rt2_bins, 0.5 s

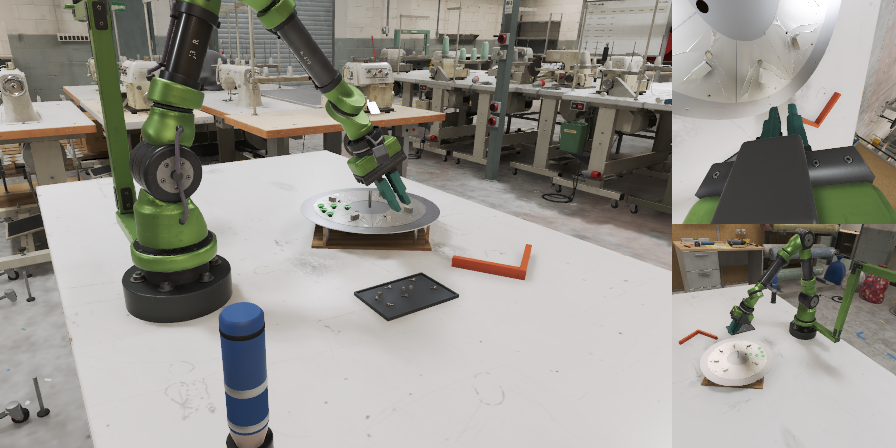R 424 -43 106, 47 -19 -86, 86 -13 49, 13. Camera -172 -743 401, 51 79 -35, 84 -54 1

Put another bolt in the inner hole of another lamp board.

0 107 96 113 148 94 147 219
